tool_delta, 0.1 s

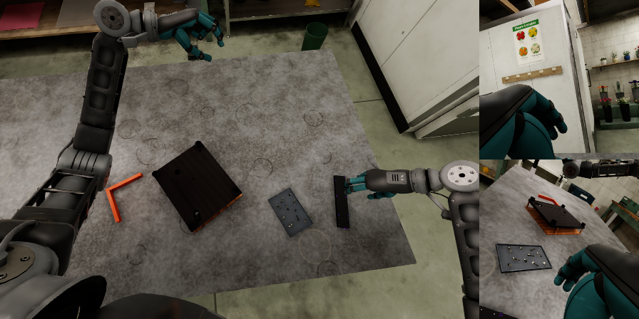R 372 616 128, -13 99 -5, -96 -11 28, 59, tips 15 10 125, 24 84 125, 7 84 125, -10 40 66. L -70 387 463, 69 71 -15, -67 55 -49, 32, tips 15 -23 124, 24 -70 125, 7 -71 125, -10 -40 66. Base. Camera 739, 0 93 36, 100 0 0

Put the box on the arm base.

R514497538507495486501t500500500i500499500m500500500r500500500 L500499499501500500500t500500500m500499500r500500499 B500500500
